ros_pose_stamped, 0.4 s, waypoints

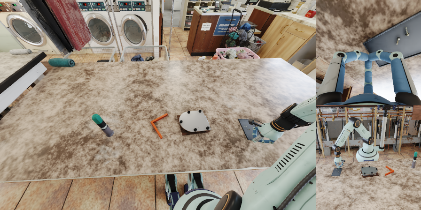R 258 -383 20, -6 1 -100, 40 -92 -4, 0, tips 0 -8 132, 7 4 132, -7 4 132. Base. Camera 57 206 639, 62 -3 -78, -4 -100 0
pose: {position: {x: 0.2575, y: -0.3826, z: 0.0198}, orientation: {x: -0.979, y: -0.204, z: 0.028, w: 0.013}}
gripper: {position: 0.0000}
thumb: {thumb_x: 0.0000, thumb_y: -0.0079, thumb_z: 0.1323}
index: {index_x: 0.0068, index_y: 0.0039, index_z: 0.1321}
middle: {middle_x: -0.0069, middle_y: 0.0040, middle_z: 0.1324}
base: {forward: 0.0000, left: 0.0000, turn_left: 0.000}

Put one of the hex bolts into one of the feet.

pose: {position: {x: 0.2654, y: -0.3523, z: 0.0617}, orientation: {x: -0.979, y: -0.203, z: 0.029, w: 0.012}}
thumb: {thumb_x: 0.0000, thumb_y: -0.0056, thumb_z: 0.1309}
index: {index_x: 0.0052, index_y: 0.0031, index_z: 0.1315}
middle: {middle_x: -0.0048, middle_y: 0.0011, middle_z: 0.1302}
base: {forward: 0.0000, left: -0.0002, turn_left: 0.000}
